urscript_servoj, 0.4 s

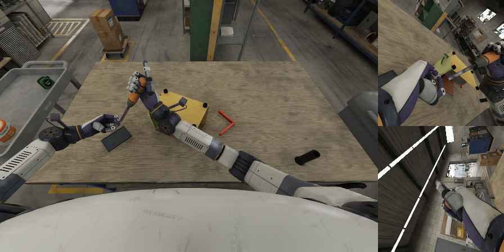R joints 30 -1 -60 86 50 25 95, 497 208 429, -7 67 74, 99 15 -4, 0, tips 67 94 79, 21 36 73, 5 31 67, -11 29 64, -28 41 73. L joints -16 62 -4 97 140 -45 -3, 441 302 210, -7 -97 -22, -98 2 21, 0, tips 17 -43 105, 19 -54 109, 7 -44 66, -10 -42 59, -22 -41 53. Torso joints 780. Base. Head 0 58. Camera 119 0 717, 53 0 -85, 0 -100 0
servoj([0.5252, -0.0145, -1.0438, 1.5062, 0.8795, 0.4403, 1.6623]) # right
rq_move(255) # right
set_thumb([0.067, 0.094, 0.079]) # right
set_index([0.021, 0.036, 0.073]) # right
set_middle([0.005, 0.031, 0.067]) # right
set_ring([-0.011, 0.029, 0.064]) # right
set_little([-0.028, 0.041, 0.073]) # right
servoj([-0.2770, 1.0820, -0.0726, 1.6905, 2.4512, -0.7929, -0.0565]) # left
rq_move(255) # left
set_thumb([0.017, -0.043, 0.105]) # left
set_index([0.019, -0.054, 0.109]) # left
set_middle([0.007, -0.044, 0.066]) # left
set_ring([-0.010, -0.042, 0.059]) # left
set_little([-0.022, -0.041, 0.053]) # left
set_torso([0.780])
set_base([0.000, 0.000, 0.0000])
set_head([-0.0011, 1.0107])

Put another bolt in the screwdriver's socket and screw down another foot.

servoj([0.5230, -0.0158, -1.0423, 1.5088, 0.8804, 0.4381, 1.6597]) # right
set_thumb([0.064, 0.096, 0.080]) # right
set_index([0.022, 0.037, 0.069]) # right
set_middle([0.005, 0.035, 0.060]) # right
set_ring([-0.012, 0.033, 0.060]) # right
set_little([-0.028, 0.042, 0.071]) # right
servoj([-0.3843, 1.0429, 0.0186, 1.7684, 2.4362, -0.6640, -0.1092]) # left
set_thumb([0.018, -0.046, 0.104]) # left
set_index([0.020, -0.049, 0.106]) # left
